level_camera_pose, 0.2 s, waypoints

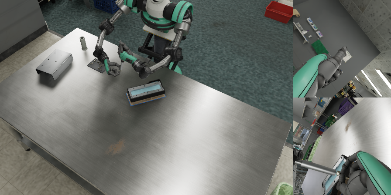R -171 1194 1202, 97 12 -22, -24 36 -90, 0, tips 18 40 106, 20 55 108, 7 45 63, -10 43 56, -22 42 51. L -135 961 1215, -15 -33 93, 91 31 26, 0, tips 66 -95 79, 22 -44 76, 5 -42 74, -11 -39 72, -29 -43 73. Base. Camera 1349, 0 77 63, 100 1 0
R457798551597512478476536410000t500500500i500500500m500500500r500500500l500500500 L466740554485467593591531526000t500500500i500500500m500500500r500500500l500500500 B500500500

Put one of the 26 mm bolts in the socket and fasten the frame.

R458797550597511478476536410000t502514491i502485489 L466740554485467593591532526000t498499500i500500497m500499496r500500496l500500499
